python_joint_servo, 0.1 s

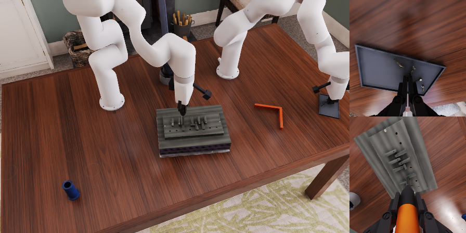R joints 19 -11 18 128 4 61 -18, 389 -74 986, 0 2 -100, 79 -62 -1, 30. L joints -17 31 -26 118 19 28 -168, 457 707 791, 6 14 -99, -92 39 0, 2. Camera 1114 -387 1861, -60 23 -77, 35 94 1
right.servo_j([0.324, -0.188, 0.315, 2.242, 0.077, 1.067, -0.310])
right.gripper.move(0.030)
left.servo_j([-0.289, 0.533, -0.457, 2.053, 0.331, 0.489, -2.930])
left.gripper.move(0.002)

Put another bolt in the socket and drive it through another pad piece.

right.servo_j([0.324, -0.181, 0.316, 2.228, 0.073, 1.084, -0.307])
right.gripper.move(0.000)
left.servo_j([-0.314, 0.487, -0.431, 2.062, 0.274, 0.522, -2.884])
left.gripper.move(0.000)
